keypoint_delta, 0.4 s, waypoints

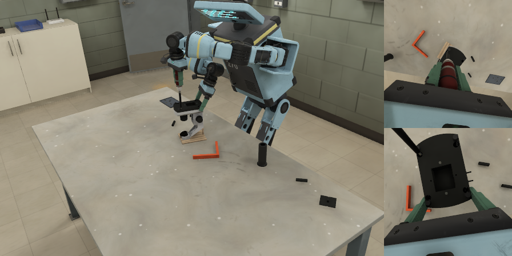R -12 794 1713, -46 88 -11, -24 -1 97, 96. L -105 633 1648, -1 100 0, -55 0 84, 31. Base. Camera 983, -3 48 88, 100 6 0

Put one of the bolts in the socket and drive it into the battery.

R501500500498500506501500492 L500510500506500491495500508 B500500500
